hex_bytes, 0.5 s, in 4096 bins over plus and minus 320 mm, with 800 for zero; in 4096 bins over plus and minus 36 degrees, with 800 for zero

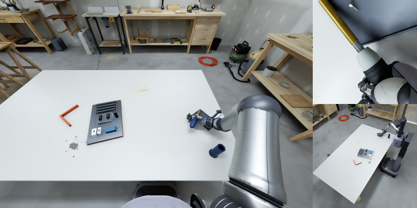R 218 580 406, -74 -16 65, -25 97 -5, 0, tips 14 56 98, 17 60 105, 4 31 101, -11 46 102. Base. Head 0 50. Camera 1407, 0 76 65, 100 0 0

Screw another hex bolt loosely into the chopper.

7E77FD80087681380EFFF800800800800800800800800800800800800800800800800800
